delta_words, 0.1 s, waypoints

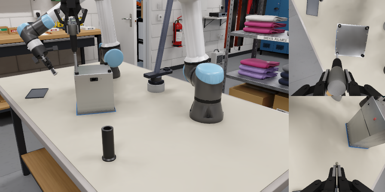R -502 384 1434, 57 77 -29, 15 -44 -88, 2. L -300 126 1152, 0 100 -1, 95 1 31, 34. Camera 1275, 0 35 94, 100 0 0

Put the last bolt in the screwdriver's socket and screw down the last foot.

R right 22 up 13 away 1 tipaway 3 cw 11 tipright 11 close 2 L down 3 ccw 1 close 9
